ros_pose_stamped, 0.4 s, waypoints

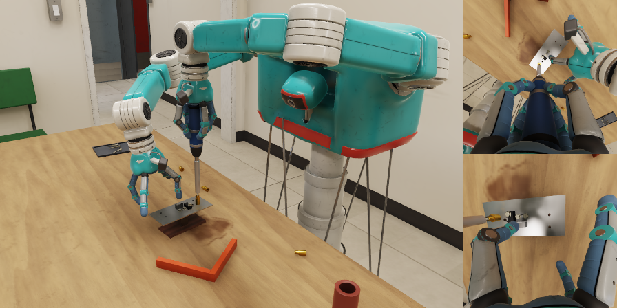R 513 -55 831, -17 15 -97, 73 -65 -23, 86, tips 0 -50 123, 96 0 108, 0 50 123, -97 0 108. L 428 -16 993, 1 -1 -100, 100 -1 1, 23, tips 0 17 122, 19 0 122, 0 -19 122, -18 0 123. Base. Camera 860 783 1315, -51 -77 -38, -83 55 1
right_pose: {position: {x: 0.5129, y: -0.0549, z: 0.8309}, orientation: {x: -0.906, y: -0.408, z: 0.046, w: 0.105}}
right_gripper: {position: 0.0861}
right_thumb: {thumb_x: 0.0000, thumb_y: -0.0499, thumb_z: 0.1229}
right_index: {index_x: 0.0960, index_y: 0.0000, index_z: 0.1084}
right_middle: {middle_x: 0.0000, middle_y: 0.0496, middle_z: 0.1233}
right_ring: {ring_x: -0.0965, ring_y: 0.0000, ring_z: 0.1083}
left_pose: {position: {x: 0.4282, y: -0.0159, z: 0.9930}, orientation: {x: 0.711, y: 0.703, z: -0.002, w: 0.007}}
left_gripper: {position: 0.0231}
left_thumb: {thumb_x: 0.0000, thumb_y: 0.0172, thumb_z: 0.1225}
left_index: {index_x: 0.0192, index_y: 0.0000, index_z: 0.1222}
left_middle: {middle_x: 0.0000, middle_y: -0.0194, middle_z: 0.1220}
left_ring: {ring_x: -0.0178, ring_y: 0.0000, ring_z: 0.1227}
base: {forward: 0.0000, left: 0.0000, turn_left: 0.000}

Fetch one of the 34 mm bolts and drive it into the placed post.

right_pose: {position: {x: 0.5128, y: -0.0549, z: 0.8310}, orientation: {x: -0.906, y: -0.408, z: 0.046, w: 0.105}}
right_gripper: {position: 0.0866}
right_thumb: {thumb_x: 0.0000, thumb_y: -0.0494, thumb_z: 0.1227}
right_index: {index_x: 0.0961, index_y: 0.0000, index_z: 0.1084}
right_middle: {middle_x: 0.0000, middle_y: 0.0500, middle_z: 0.1233}
right_ring: {ring_x: -0.0958, ring_y: 0.0000, ring_z: 0.1084}
left_pose: {position: {x: 0.4268, y: -0.0159, z: 0.9911}, orientation: {x: 0.711, y: 0.703, z: -0.002, w: 0.007}}
left_gripper: {position: 0.0082}
left_thumb: {thumb_x: -0.0010, thumb_y: -0.0128, thumb_z: 0.1015}
left_index: {index_x: -0.0198, index_y: 0.0040, index_z: 0.0872}
left_middle: {middle_x: -0.0020, middle_y: 0.0186, middle_z: 0.0909}
left_ring: {ring_x: 0.0242, ring_y: 0.0040, ring_z: 0.0837}
base: {forward: 0.0002, left: -0.0001, turn_left: 0.001}
